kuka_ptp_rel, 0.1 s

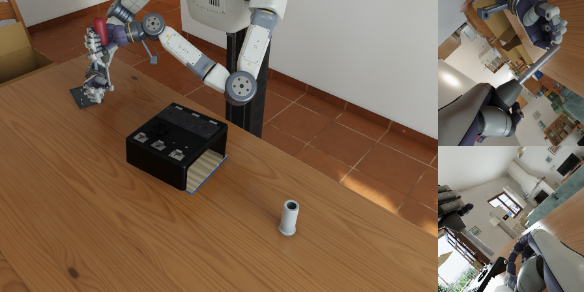R joints 28 42 -57 82 6 38 124, 539 -85 905, -11 99 6, 98 9 19, 0, tips 17 39 106, 20 52 108, 6 45 63, -11 43 56, -22 42 51. L joints 44 16 -55 114 3 -53 -56, 595 -65 1080, 100 0 -4, 1 98 20, 0, tips 36 -58 105, 20 -34 73, 5 -35 74, -9 -30 71, -21 -28 70. Torso joints 705. Base. Camera 1078 919 1611, -55 -50 -66, -67 74 0

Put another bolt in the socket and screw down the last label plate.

R: PTP_REL {A1 -1.10, A2 -0.59, A3 0.93, A4 1.71, A5 1.66, A6 -3.00, A7 0.28}
R: GRIP(0.3)
